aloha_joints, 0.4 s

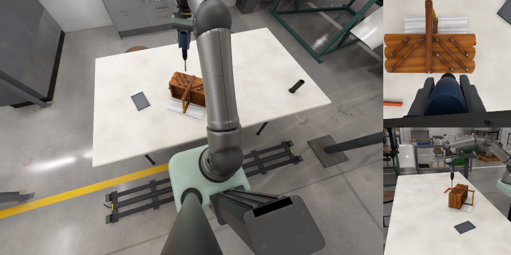R joints 4 45 0 56 7 93 27, 645 -14 353, -23 14 -96, 52 85 0, 34. Torso joints 570. Base. Camera -10 134 798, 39 -11 -91, -28 -96 0
[0.069, 0.792, 0.000, 0.973, 0.126, 1.618, 0.468, 0.31, 0.570, 0.000, 0.000, 0.000]

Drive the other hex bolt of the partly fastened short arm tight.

[0.063, 0.791, 0.001, 0.980, 0.127, 1.610, 0.474, 0.22, 0.570, 0.000, 0.000, 0.000]
